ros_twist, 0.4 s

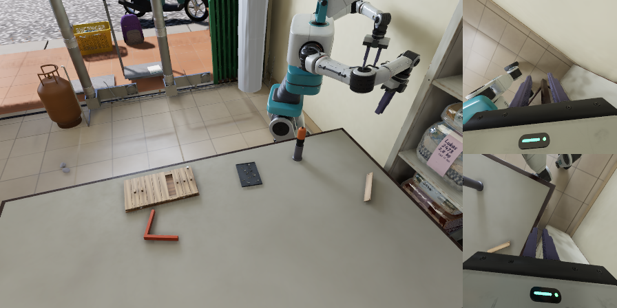R 406 -277 967, -18 -6 -98, 67 72 -17, 14. L 400 170 991, 0 0 -100, 95 -31 0, 43. Base. Camera -3 -1601 1761, -18 73 -66, 97 22 -2

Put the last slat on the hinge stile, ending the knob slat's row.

right_twist: {linear: {x: -0.090, y: -0.021, z: -0.019}, angular: {x: -0.04, y: 0.02, z: -0.43}}
right_gripper: {position: 0.014}
left_twist: {linear: {x: 0.000, y: 0.000, z: 0.000}, angular: {x: 0.00, y: 0.00, z: 0.00}}
left_gripper: {position: 0.043}
cmd_vel: {linear: {x: 0.000, y: 0.000}, angular: {z: 0.000}}
